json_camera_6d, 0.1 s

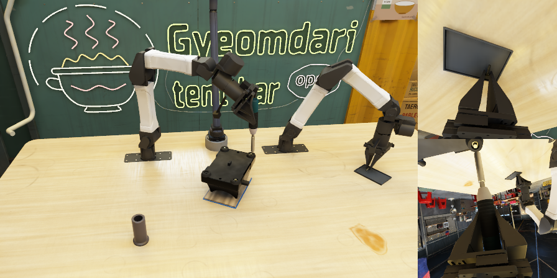R 156 -65 1149, 78 62 0, 36 -45 82, 31. L 641 110 1318, -1 87 49, -69 -36 63, 11. Camera 761, 1 -87 -49
{"right": {"position": [0.156, -0.065, 1.149], "rotation": [-0.511, 0.635, 0.579, 0.359, -0.455, 0.815], "gripper": 0.031}, "left": {"position": [0.641, 0.110, 1.318], "rotation": [-0.724, 0.332, -0.604, -0.689, -0.364, 0.626], "gripper": 0.011}}

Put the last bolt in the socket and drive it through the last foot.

{"right": {"position": [0.156, -0.065, 1.148], "rotation": [-0.511, 0.635, 0.580, 0.359, -0.455, 0.815], "gripper": 0.021}, "left": {"position": [0.642, 0.111, 1.319], "rotation": [-0.724, 0.333, -0.604, -0.689, -0.362, 0.628], "gripper": 0.026}}
